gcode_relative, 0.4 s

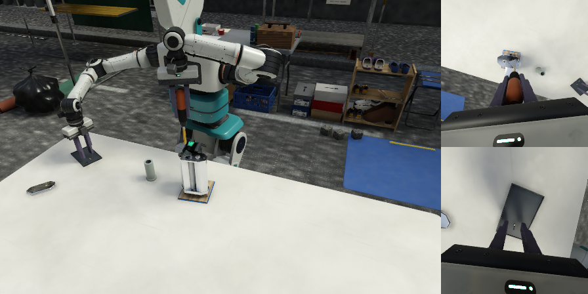R 492 -357 35, 0 0 -100, -100 0 0, 35. L 405 205 372, 0 -1 -100, 61 -79 0, 29. Base. Camera 1114 838 887, -68 -45 -58, -54 84 -2

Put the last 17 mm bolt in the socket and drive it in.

T1 G91 G1 X1.6 Y20.2 Z11.6 A0.0 B0.0 C0.0 S46.1
T2 G91 G1 X-0.7 Y-0.5 Z3.2 A0.0 B0.0 C0.0 S19.4
